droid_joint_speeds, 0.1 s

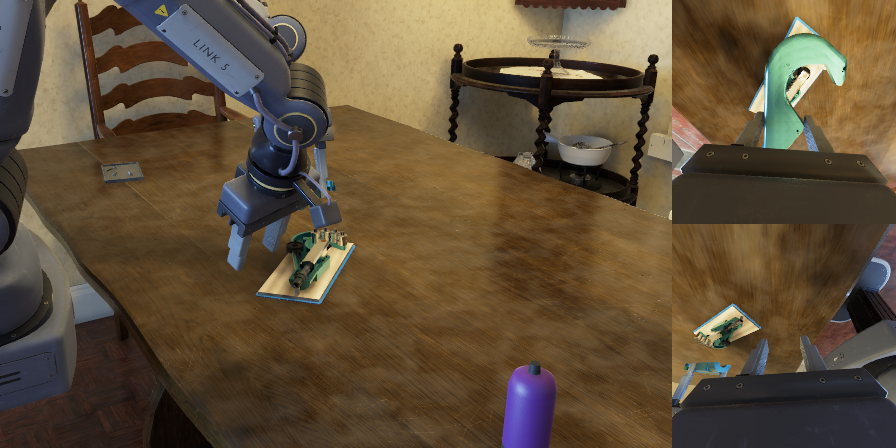R joints 21 13 1 116 8 54 50, 363 -248 134, 0 46 -89, -96 -23 -12, 46. L joints -33 55 -8 71 0 58 97, 523 -83 129, -1 -22 -97, 93 -35 7, 56. Torso joints 455. Base. Camera -16 -1023 511, 50 78 -37, 84 -54 1

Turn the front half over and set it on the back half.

[-0.57, -0.24, -0.10, 0.43, -1.36, -0.37, 1.20, 0.58, -0.15, 0.49, -0.18, -0.31, -0.27, 0.17, 0.03, 0.58, 0.001, 0.000, 0.000, 0.00]
